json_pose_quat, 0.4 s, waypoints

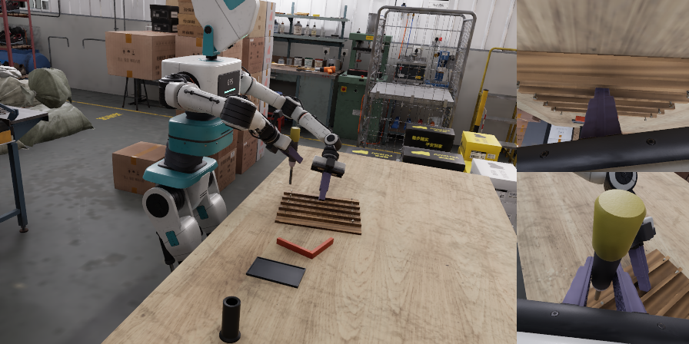R 404 85 159, 41 67 -61, 86 -52 0, 30. L 531 55 27, 5 -74 -67, 96 23 -18, 0. Base. Camera 757 -1478 678, -29 89 -35, 94 33 7
{"right": {"position": [0.404, 0.085, 0.159], "rotation": [0.215, -0.782, -0.441, -0.383], "gripper": 0.030}, "left": {"position": [0.531, 0.055, 0.027], "rotation": [0.261, 0.538, 0.739, -0.311], "gripper": 0.000}, "base": [0.000, 0.000, 0.000]}

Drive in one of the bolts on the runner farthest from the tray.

{"right": {"position": [0.407, 0.084, 0.158], "rotation": [0.215, -0.783, -0.441, -0.383], "gripper": 0.000}, "left": {"position": [0.529, 0.055, 0.014], "rotation": [0.253, 0.540, 0.742, -0.306]}}
